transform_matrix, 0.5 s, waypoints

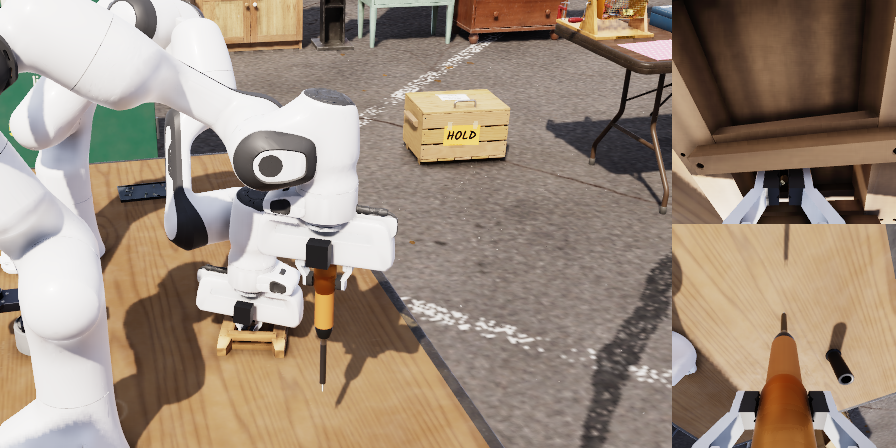R 432 -402 297, 0 1 -100, 87 -50 0, 34. L 374 -84 20, -6 3 -100, 88 -47 -7, 6. Camera 111 -1511 940, 26 86 -43, 96 -28 2
right matrix: 0.499 0.867 0.000 0.432 0.867 -0.499 0.007 -0.402 0.006 -0.003 -1.000 0.297; gripper: 0.034
left matrix: 0.468 0.882 -0.060 0.374 0.884 -0.466 0.035 -0.084 0.002 -0.070 -0.998 0.020; gripper: 0.006

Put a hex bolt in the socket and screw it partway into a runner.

right matrix: 0.500 0.866 -0.004 0.432 0.866 -0.500 0.002 -0.402 0.000 -0.004 -1.000 0.297; gripper: 0.000
left matrix: 0.452 0.891 -0.044 0.382 0.892 -0.452 0.023 -0.081 0.001 -0.050 -0.999 0.023
